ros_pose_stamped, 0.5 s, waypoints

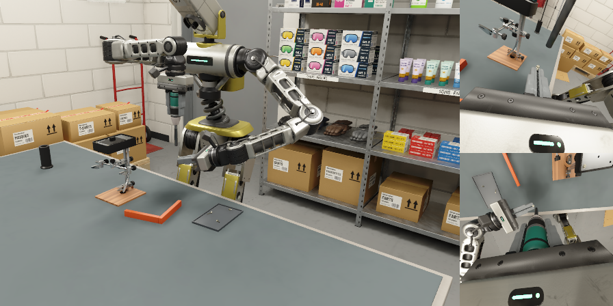R 383 80 295, 1 -1 -100, 0 -100 1, 34. L 384 102 128, 9 -96 -26, -99 -12 11, 2. Base. Camera 1419 835 595, -83 -44 -33, -48 88 2
right_pose: {position: {x: 0.3834, y: 0.0798, z: 0.2953}, orientation: {x: 1.000, y: -0.001, z: 0.006, w: 0.004}}
right_gripper: {position: 0.0340}
left_pose: {position: {x: 0.3840, y: 0.1016, z: 0.1284}, orientation: {x: 0.616, y: -0.502, z: 0.425, w: 0.434}}
left_gripper: {position: 0.0018}
base: {forward: 0.0000, left: 0.0000, turn_left: 0.000}

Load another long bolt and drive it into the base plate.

right_pose: {position: {x: 0.3821, y: 0.0802, z: 0.2866}, orientation: {x: 1.000, y: -0.004, z: 0.004, w: 0.002}}
right_gripper: {position: 0.0000}
left_pose: {position: {x: 0.3823, y: 0.0913, z: 0.1355}, orientation: {x: 0.566, y: -0.519, z: 0.470, w: 0.436}}
left_gripper: {position: 0.0003}
base: {forward: 0.0004, left: -0.0002, turn_left: 0.000}
